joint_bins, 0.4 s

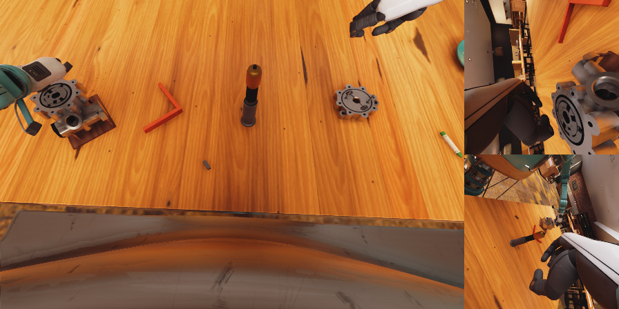R joints 88 57 -77 88 119 -67 -86, 531 -245 283, 35 12 -93, -23 97 3, 10, tips 17 30 107, 18 64 108, 7 44 74. L joints 17 77 -34 107 14 -34 12, 510 486 146, 42 58 -70, -82 57 -2, 10, tips 17 -29 106, 18 -65 108, 6 -44 74. Torso joints 321. Base. Head 3 66. Camera 122 2 593, 40 2 -92, 4 -100 0

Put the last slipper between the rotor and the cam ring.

128 128 128 128 128 128 128 25 128 128 128 128 128 128 128 128 128 128 128 128 128 128 128 128 28 128 128 128 128 128 128 128 128 128 128 141 170 128 128 128
